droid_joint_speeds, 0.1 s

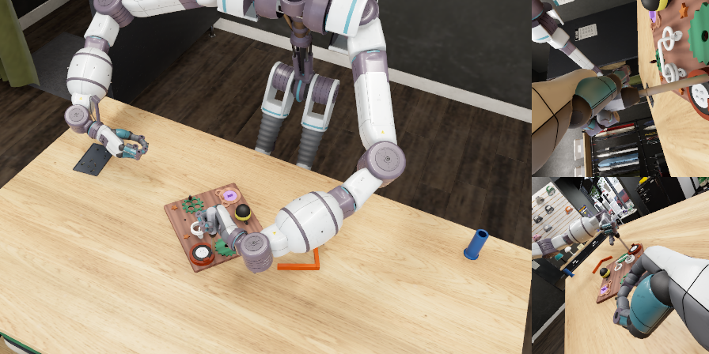R joints 52 71 -62 89 -25 67 145, 496 -326 888, -59 73 -34, 78 62 -2, 0, tips 24 50 133, 28 66 135, 9 55 84. L joints 77 32 -71 68 -32 74 9, 746 -10 924, 31 -90 -30, 92 36 -15, 0, tips 81 -119 97, 31 -42 82, 7 -45 73. Torso joints 501. Base. Camera 1550 543 2149, -64 -26 -72, -43 90 5

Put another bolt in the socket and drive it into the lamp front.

[-0.22, -0.17, 0.00, 0.14, 0.44, -0.20, 0.14, 1.00, 0.000, 0.000, 0.000, 0.000, 0.000, 0.000, 0.000, 0.000, 0.000, 0.00, -0.01, 0.00, -0.03, 0.00, 0.01, -0.01, 1.00, 0.000, 0.000, 0.000, 0.000, 0.000, 0.000, 0.000, 0.000, 0.000, 0.000, 0.000, 0.000, 0.00]
